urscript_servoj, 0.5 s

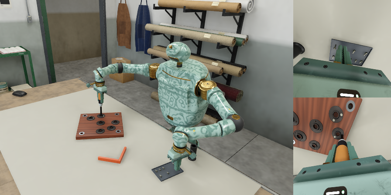R joints 93 67 -74 99 126 -119 72, 511 -390 146, 1 0 -100, 1 -100 0, 31. L joints 80 65 -79 100 109 -99 144, 499 374 35, 0 0 -100, 98 -18 0, 3. Torso joints 225. Base. Camera 1249 939 863, -61 -68 -42, -75 66 4
servoj([1.6145, 1.1623, -1.2923, 1.7359, 2.2054, -2.0714, 1.2554]) # right
rq_move(183) # right
servoj([1.4045, 1.1378, -1.3707, 1.7468, 1.9102, -1.7228, 2.5201]) # left
rq_move(249) # left
set_torso([0.225])
set_base([0.000, 0.000, 0.0000])

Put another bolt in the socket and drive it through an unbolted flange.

servoj([1.6055, 1.1668, -1.2898, 1.7347, 2.2023, -2.0583, 1.2427]) # right
rq_move(254) # right
servoj([1.4160, 1.1382, -1.3699, 1.7506, 1.9245, -1.7395, 2.5296]) # left
rq_move(255) # left
